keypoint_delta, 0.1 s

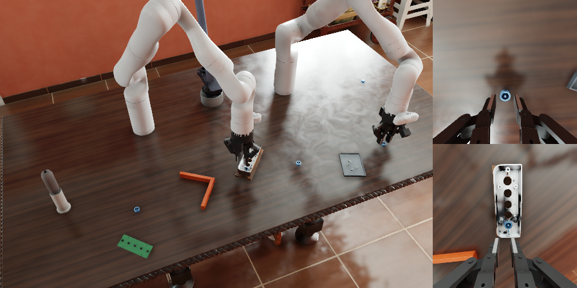R 47 1043 983, 1 100 0, 92 -1 -39, 18. L 600 1097 1116, 0 100 0, -96 0 -29, 31. Camera 1132, -3 70 71, 100 4 0

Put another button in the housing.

R458497482489500509507500491 L500503500500500500500500500
